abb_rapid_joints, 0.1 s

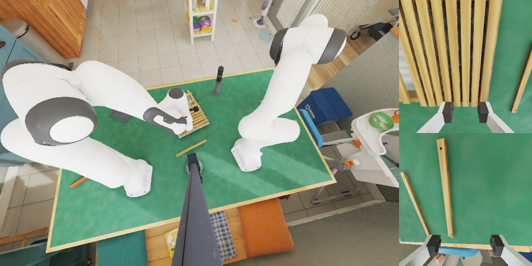R joints -18 35 -31 115 11 57 -118, 396 -758 71, -34 18 -92, 82 -42 -39, 70. L joints 46 6 9 152 -3 21 -16, 299 8 110, 1 -2 -100, -96 -27 -1, 34. Camera -105 -11 887, 35 -7 -93, -21 -98 0
T_ROB_R: MoveAbsJ [-17.6,34.7,-31.0,115.5,11.3,56.7,-118.4], vmax, fine, tool0;
T_ROB_R: g_MoveTo 69.6;
T_ROB_L: MoveAbsJ [45.9,5.7,9.4,152.4,-3.3,20.7,-15.9], vmax, fine, tool0;
T_ROB_L: g_MoveTo 34.3;

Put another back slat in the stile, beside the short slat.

T_ROB_R: MoveAbsJ [-17.5,34.7,-31.1,115.5,11.3,56.6,-118.4], vmax, fine, tool0;
T_ROB_L: MoveAbsJ [45.8,5.2,9.5,152.3,-3.1,21.4,-16.0], vmax, fine, tool0;
T_ROB_L: g_MoveTo 34.4;
